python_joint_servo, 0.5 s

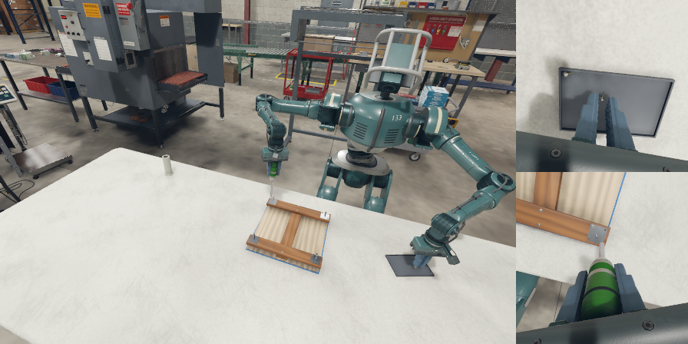R joints 91 87 -92 120 89 -89 3, 349 -392 952, 1 0 -100, 49 -87 1, 31. L joints 64 45 -81 88 72 -79 59, 489 244 798, 1 -1 -100, 27 -96 1, 11. Torso joints 390. Base. Camera 1263 -159 1595, -78 -26 -56, -34 94 4
right.servo_j([1.591, 1.527, -1.607, 2.102, 1.556, -1.549, 0.060])
right.gripper.move(0.031)
left.servo_j([1.120, 0.783, -1.418, 1.537, 1.254, -1.382, 1.030])
left.gripper.move(0.011)
torso.move(0.390)
base.move(0.000, 0.000, 0.000)

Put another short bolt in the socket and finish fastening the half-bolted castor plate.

right.servo_j([1.592, 1.527, -1.606, 2.102, 1.557, -1.551, 0.061])
right.gripper.move(0.000)
left.servo_j([1.143, 0.778, -1.404, 1.520, 1.272, -1.409, 1.012])
left.gripper.move(0.009)
